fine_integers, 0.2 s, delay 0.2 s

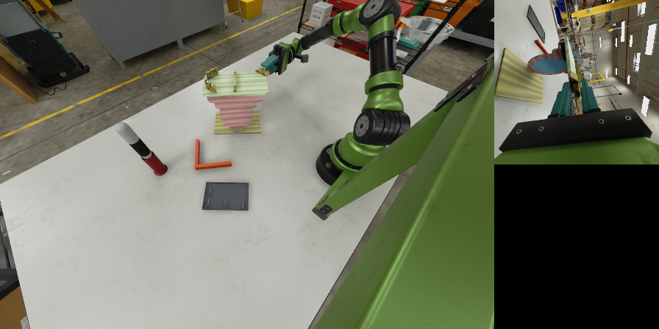R 422 -38 944, -7 100 0, 0 0 100, 21. Camera 28 452 1291, 36 -36 -86, -71 -71 0
42217,-3798,94417,704,-21862,-21867,2079

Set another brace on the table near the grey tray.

42219,-3792,94416,696,-21856,-21873,972
